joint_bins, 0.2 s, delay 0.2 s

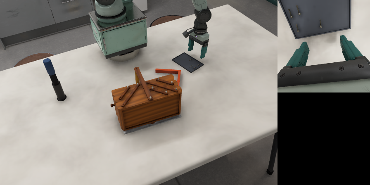R joints -56 56 2 105 -14 23 -33, 251 346 37, 2 -8 -100, -97 -24 0, 80. Camera 1240 -337 920, -67 22 -70, 39 92 -8

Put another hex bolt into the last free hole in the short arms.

113 145 116 97 126 183 142 103
